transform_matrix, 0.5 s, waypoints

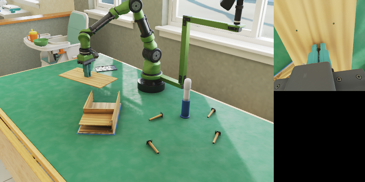R 351 -154 132, 0 0 -100, -96 -27 0, 7. Camera 1105 1139 717, -59 -68 -42, -76 66 0
matrix: 0.268 -0.963 0.002 0.351 -0.963 -0.268 -0.002 -0.154 0.003 -0.001 -1.000 0.132; gripper: 0.007

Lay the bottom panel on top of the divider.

matrix: 0.885 -0.466 0.002 0.379 -0.466 -0.885 0.003 -0.070 0.000 -0.003 -1.000 0.131; gripper: 0.000
